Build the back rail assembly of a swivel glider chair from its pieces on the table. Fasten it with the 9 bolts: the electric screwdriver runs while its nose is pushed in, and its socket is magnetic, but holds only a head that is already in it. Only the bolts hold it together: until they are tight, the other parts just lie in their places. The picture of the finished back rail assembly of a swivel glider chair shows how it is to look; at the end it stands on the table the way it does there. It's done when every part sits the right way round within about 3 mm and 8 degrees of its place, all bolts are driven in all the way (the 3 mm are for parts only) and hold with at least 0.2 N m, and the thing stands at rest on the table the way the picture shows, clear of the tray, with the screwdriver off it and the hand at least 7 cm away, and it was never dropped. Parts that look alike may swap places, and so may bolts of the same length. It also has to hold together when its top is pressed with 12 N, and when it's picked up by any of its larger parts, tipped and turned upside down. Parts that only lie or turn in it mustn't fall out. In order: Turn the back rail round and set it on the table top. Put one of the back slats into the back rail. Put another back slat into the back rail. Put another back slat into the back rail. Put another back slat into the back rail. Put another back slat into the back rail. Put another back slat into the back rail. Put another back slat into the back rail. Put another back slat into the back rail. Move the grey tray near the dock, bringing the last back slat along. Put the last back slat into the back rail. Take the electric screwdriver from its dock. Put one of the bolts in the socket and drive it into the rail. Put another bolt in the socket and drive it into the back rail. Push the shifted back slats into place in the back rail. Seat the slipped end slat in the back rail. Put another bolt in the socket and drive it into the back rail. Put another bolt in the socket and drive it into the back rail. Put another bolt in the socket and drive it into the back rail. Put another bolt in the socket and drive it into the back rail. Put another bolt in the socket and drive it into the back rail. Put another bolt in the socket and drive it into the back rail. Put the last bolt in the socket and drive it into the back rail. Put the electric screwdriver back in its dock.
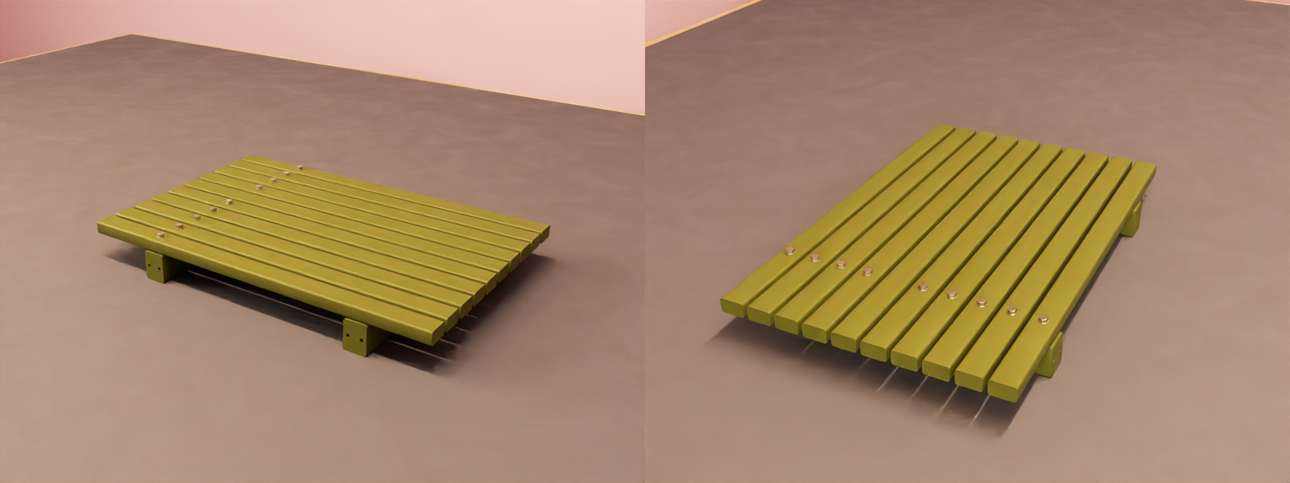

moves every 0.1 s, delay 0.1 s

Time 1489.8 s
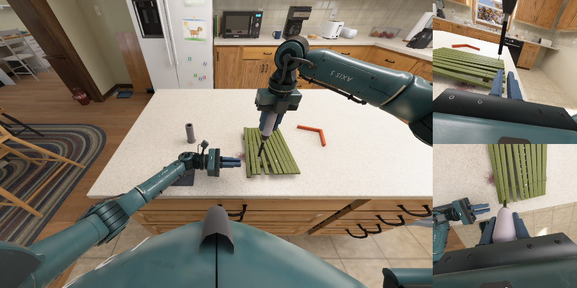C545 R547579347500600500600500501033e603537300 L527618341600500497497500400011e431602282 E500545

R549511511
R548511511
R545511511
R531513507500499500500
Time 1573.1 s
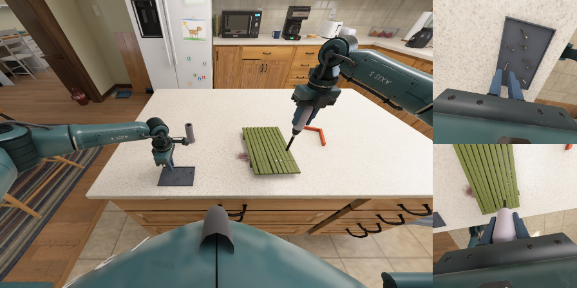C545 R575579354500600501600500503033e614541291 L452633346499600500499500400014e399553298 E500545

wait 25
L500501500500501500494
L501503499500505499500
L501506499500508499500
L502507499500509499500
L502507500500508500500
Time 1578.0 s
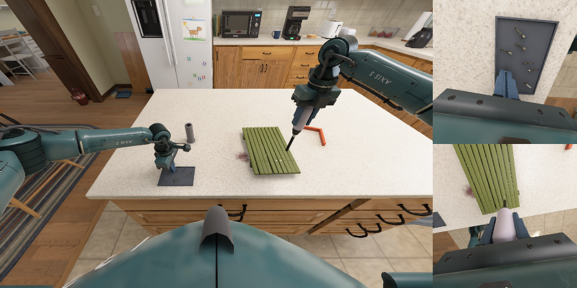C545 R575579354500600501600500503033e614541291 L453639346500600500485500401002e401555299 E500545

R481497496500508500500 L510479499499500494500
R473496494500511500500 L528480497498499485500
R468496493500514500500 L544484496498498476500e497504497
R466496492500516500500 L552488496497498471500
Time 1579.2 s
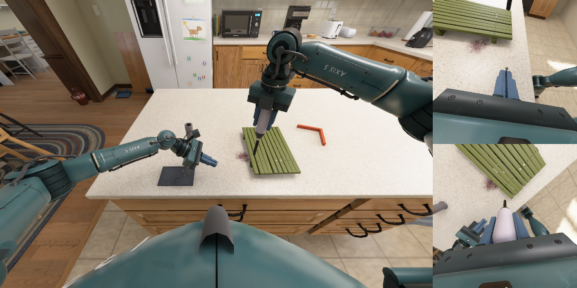C545 R535574344500600501582500442033e596536305 L507621342588548495493502400002e408581292 E500545

R473496493500513501500 L543490498498498473500
R480497495500510500500 L532492499498498480500
R487497497500506500500 L520495499499498487500
R495498498500503500500 L509497499500499494500
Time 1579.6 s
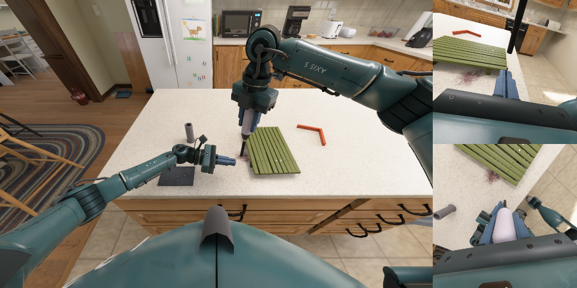C545 R524573341500600501571501429033e589535307 L524617341599515497497500400002e421594287 E500545

L502499500
R500499500
hold
hold
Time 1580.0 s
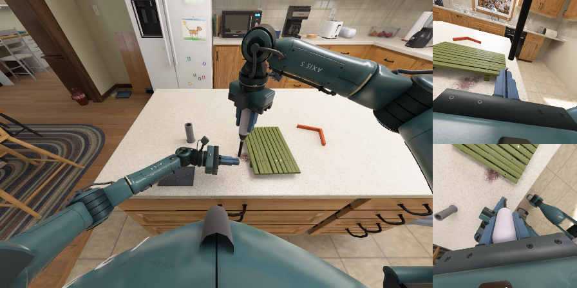C545 R524573341500600501569501428033e589534308 L525616341599512497497500400002e421595287 E500545

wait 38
R501501500
R502504501
R502507501
R501509500
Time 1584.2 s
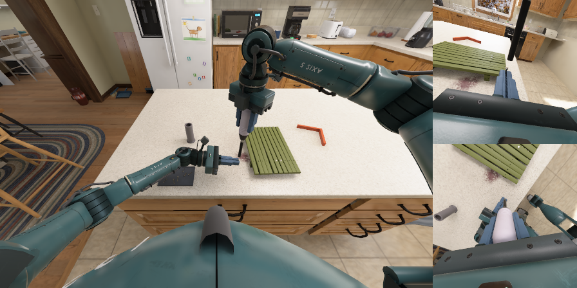C545 R524574341500600501569501428033e590535307 L525617341599512497497500400002e421595287 E500545

R500508499
R500506499
R500503500501497500500
R500501500501494500500
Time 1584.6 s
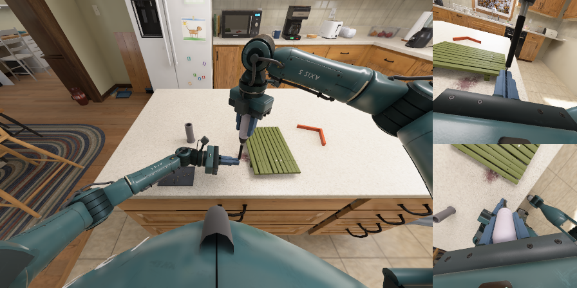C545 R524578341500600501569501428033e590537307 L525617341599512497497500400002e421595287 E500545

R500500500500489500500
R499501500500484500500
R499501500500480500500
R500500499500475500500
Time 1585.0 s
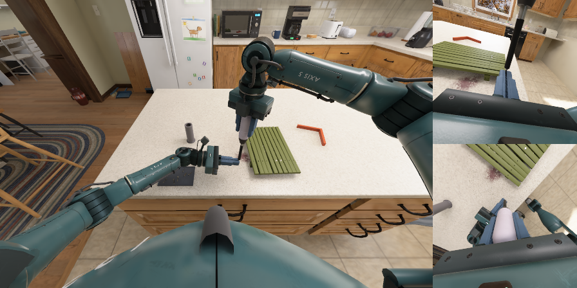C545 R524578341500600502580501440033e590537307 L525617341599512497497500400002e421595287 E500545

R500500499500471500500
R501501499500469500500
R500500500500468500500
R500500501499468500500
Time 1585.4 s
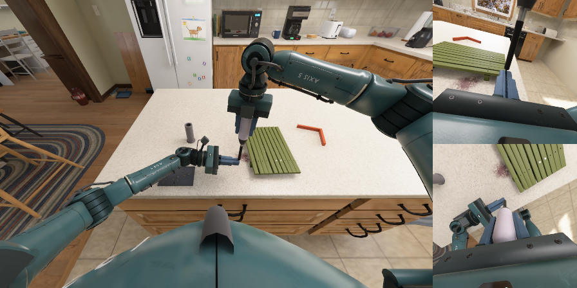C545 R524579341500600502597501477033e591538307 L525617341599512497497500400002e421595287 E500545

R500500501499467500500
R500500500500467500500
R500499499500467500500
R500499499500467500500
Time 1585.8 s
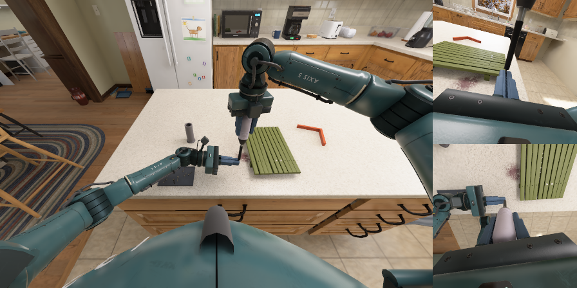C545 R524579341499600501595500531033e590538307 L525617341599512497497500400001e421595287 E500545

R500500500500468500500
R499500500500468500500
hold
R500500500500504500500
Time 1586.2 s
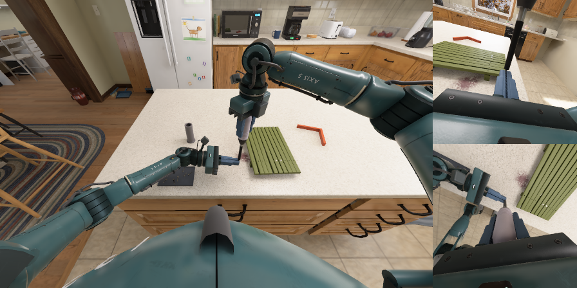C545 R524579341499600501574500567033e590539307 L525617341599512497497500400001e421595287 E500545

R500500500500513500500
R500500500500508500500
hold
L500499500500500499500
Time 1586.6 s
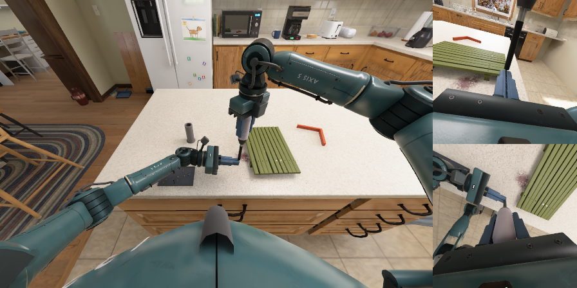C545 R524579341499600501579500562033e590539307 L525617341599512497497500400001e421595287 E500545

hold
hold
hold
hold
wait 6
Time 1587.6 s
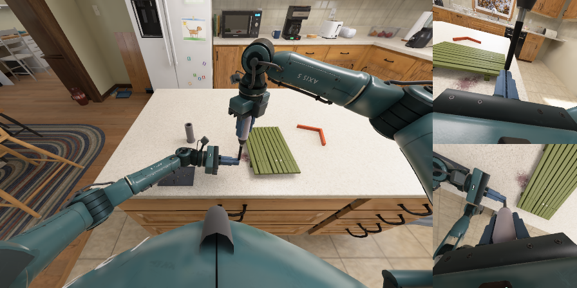C545 R524579341499600501579500562033e590539307 L525617341599512497497500400001e422595287 E500545

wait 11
R500500499 L500500499500500500514
R500502499 L500500499500500500506
R500503500
hold
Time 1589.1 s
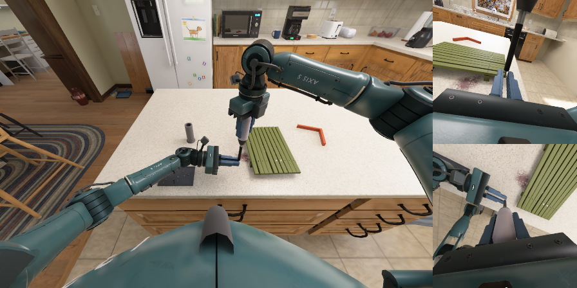C545 R524580341499600501579500562033e590539307 L525617341599512497497500400004e421595287 E500545

L500499500500500500506
L500499500
hold
hold
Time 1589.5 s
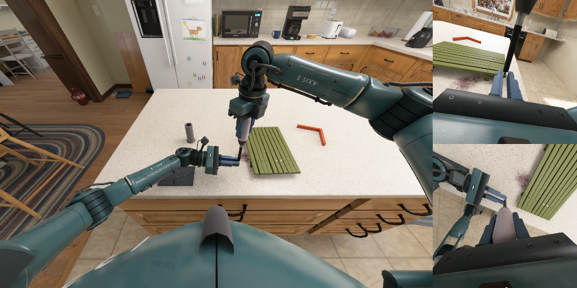C545 R524580341499600501579500562033e590539307 L525617341599512497497500400010e421595287 E500545

R500496500
R500487500
R504480501500501500500 L496500500
R514481503500505500500e509487495 L486499500499501501500
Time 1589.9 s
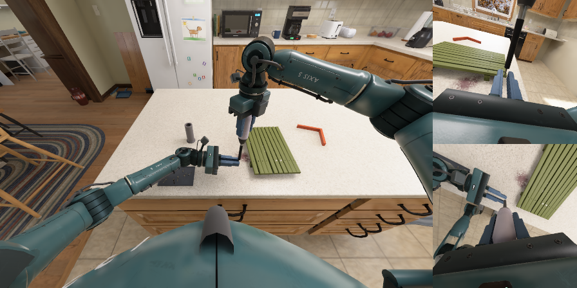C545 R524576341499600501579500561033e590537307 L524616341599512497497500400010e421595287 E500545

R527488506500509500500e519487490 L473501499497503506500
R539499509500512500500 L461506495491506516500
R545507510500514500500 L451512491485508526505
R546511510500515500500 L448515489483506532500
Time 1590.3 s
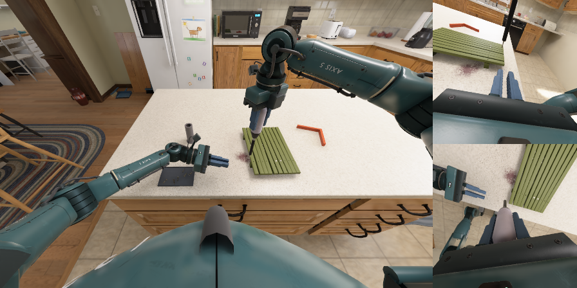C545 R540575345499600501588500547033e600536302 L509620339594532487491486401015e410585290 E500545

R545511510500515500500 L447515489483502535500
R545511510500515500500 L447516490484496536497
R546511510500515500500 L446515492487491536500
R546511509500515500500 L446514493490487536500
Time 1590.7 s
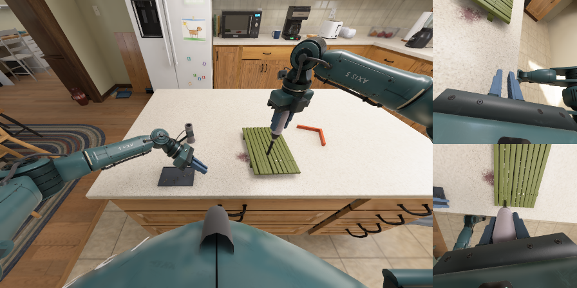C545 R557580349499600501596501529033e608538296 L489625335572566479505464407012e401572293 E500545

R544510508500514499500 L447512495493484535500
R542510508500513499500 L448511496496480534500e487468500
R535511507500511500500 L449510495499477532500
R523512505500508500500 L450508495502474530505
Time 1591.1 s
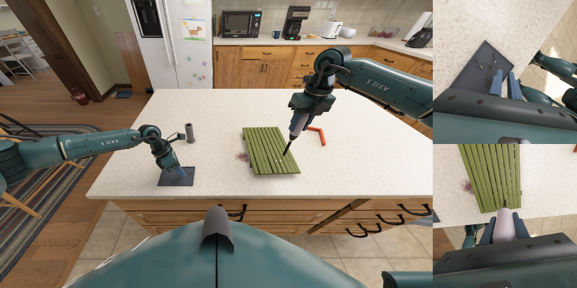C545 R575585352500600501600500509033e615540290 L466630333536592486547469417012e394557293 E500545

R511510503 L454506495504474526500
R503505501 L462504496505478521497
L473503497504484515500
L487501499502492508500
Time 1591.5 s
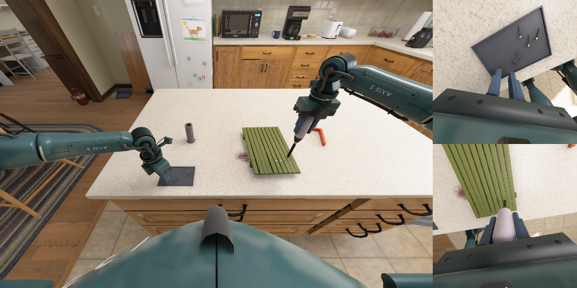C545 R580588353500600501600500504033e617542288 L447633331503600500580498440014e389550290 E500545

hold
L500500500
hold
hold
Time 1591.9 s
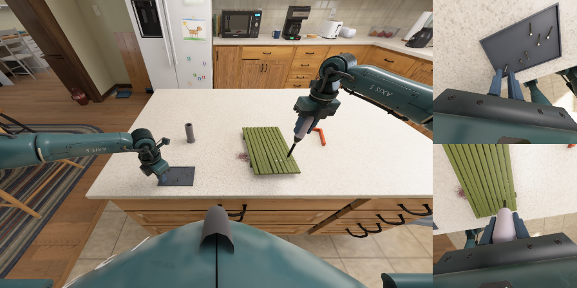C545 R580588353500600501600500504033e617542288 L446633331500600500581500442014e389550290 E500545

hold
hold
hold
hold
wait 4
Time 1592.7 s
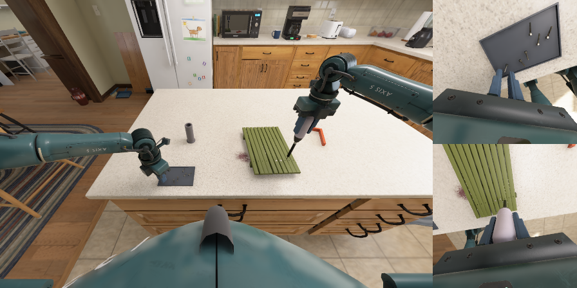C545 R580588353500600501600500504033e617542288 L446633331500600500581500442014e389550290 E500545

hold
hold
hold
hold
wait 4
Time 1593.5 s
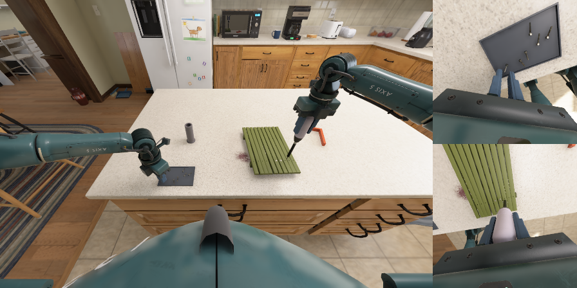C545 R580588353500600501600500504033e617542288 L446633331500600500581500442014e389550290 E500545

hold
hold
hold
hold
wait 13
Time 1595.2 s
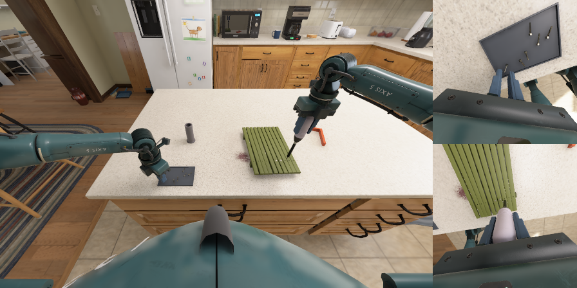C545 R580588353500600501600500504033e617542288 L446633331500600500581500442014e389550290 E500545

hold
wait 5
R500500500
R499503501501501500500
R499506501e500499500
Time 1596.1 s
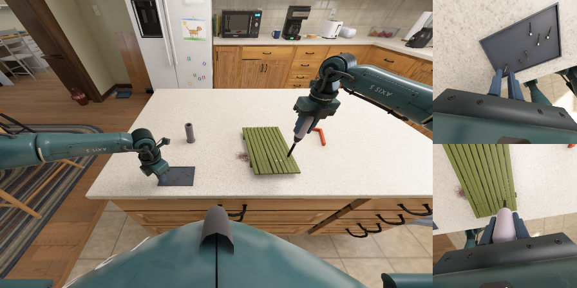C545 R580588354500600501600500504033e617542288 L446633331500600500581500442014e389550290 E500545

R499506501
R499504500
hold
hold
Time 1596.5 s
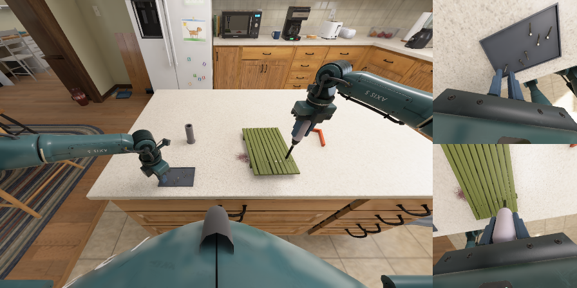C545 R579592354500600502600500503033e617543288 L446634331500600500581500442014e390550291 E500545

hold
hold
hold
hold
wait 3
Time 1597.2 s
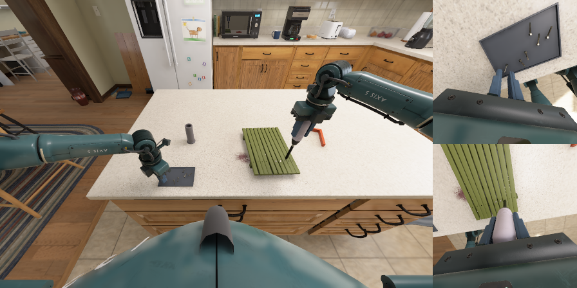C545 R579592354500600502600500503033e617543288 L446634331500600500581500442014e389550290 E500545

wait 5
R500500500
R500501500
R500501500
R500501500
R500501500
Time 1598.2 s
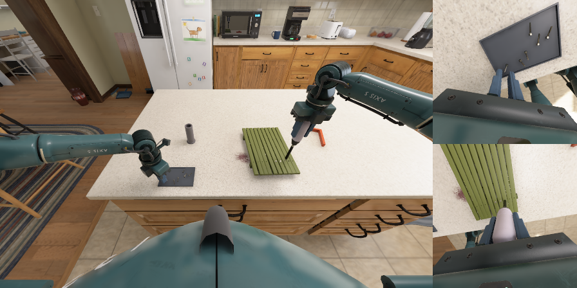C545 R579593354500600502600500503033e617544288 L446634331500600500581500442014e389550290 E500545

R500502500
R500502500
R500502500
R500501500
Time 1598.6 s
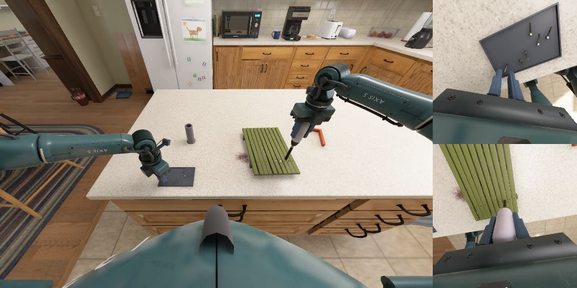C545 R579594354500600502600500503033e617544288 L446634331500600500581500442014e389550290 E500545

hold
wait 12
R501499500
hold
hold
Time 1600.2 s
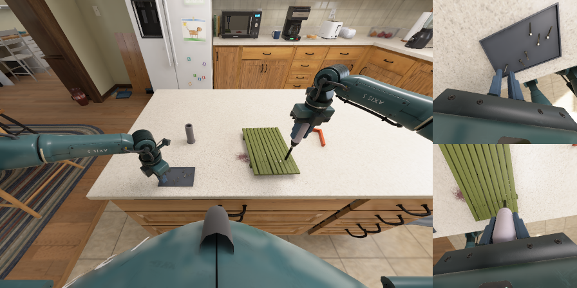C545 R580595354500600502600500503033e617544288 L446634331500600500581500442014e389550291 E500545

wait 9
R500500500
R500503500
R500506499
R500507499
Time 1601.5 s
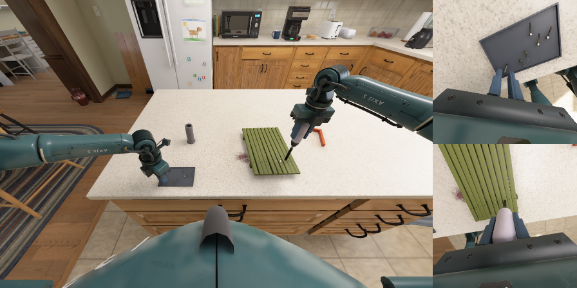C545 R580596354500600502600500503033e617545288 L446634331500600500581500442014e390550291 E500545

R500508500
hold
hold
R500505500
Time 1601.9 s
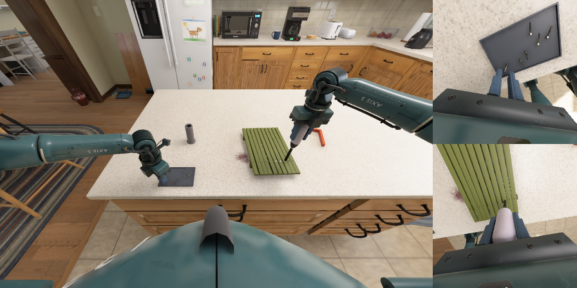C545 R580596354500600502600500503033e617545288 L446634331500600500581500442014e390550291 E500545

hold
R500506500
hold
hold
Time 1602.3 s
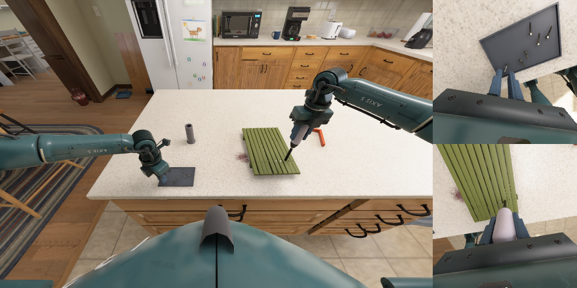C545 R580597354500600502600500503033e617545288 L446634331500600500581500442014e390550291 E500545

hold
R500506500
hold
hold
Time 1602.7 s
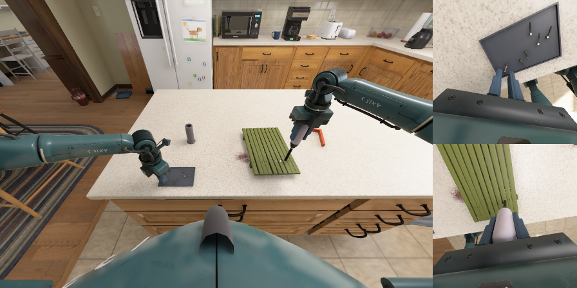C545 R580597354500600502600500503033e617545288 L446634331500600500581500442014e390550291 E500545

hold
hold
hold
hold
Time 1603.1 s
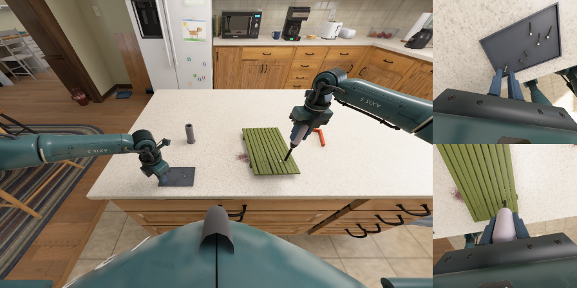C545 R580597354500600502600500503033e617545288 L446634331500600500581500442014e390550291 E500545

hold
Re499517499
hold
R500506500
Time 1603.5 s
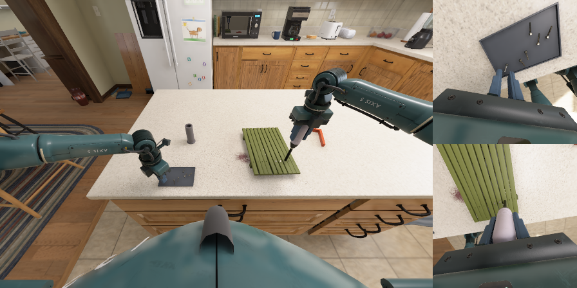C545 R580597354500600502600500503033e617549288 L446634331500600500581500442014e390550291 E500545

hold
R500506500
hold
hold
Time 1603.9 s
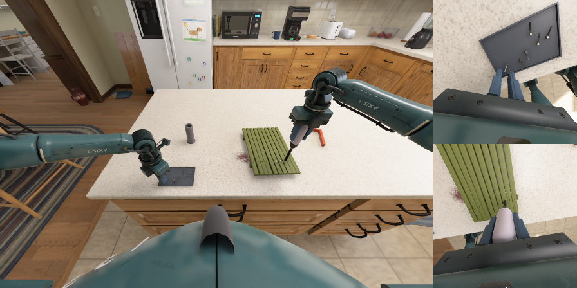C545 R580597354500600502600500503033e617549288 L446634331500600500581500442014e390550291 E500545

hold
R500506500
hold
hold
